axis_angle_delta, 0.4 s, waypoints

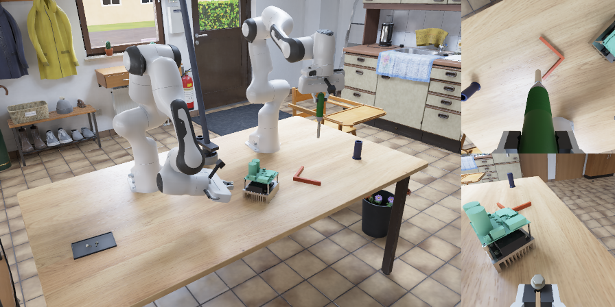R 499 -196 142, 16 94 -29, 98 -19 -7, 4. L 479 308 393, 0 1 -100, -37 -93 -1, 30. Camera 1549 -870 845, -76 50 -41, 56 83 -3

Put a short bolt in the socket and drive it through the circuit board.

right position: 1.5 5.0 -0.1; rotation: 0.58 -0.80 0.14 6.1; gripper: 0.4
left position: 1.1 -10.1 0.9; rotation: -0.70 0.35 -0.63 0.8; gripper: 0.0
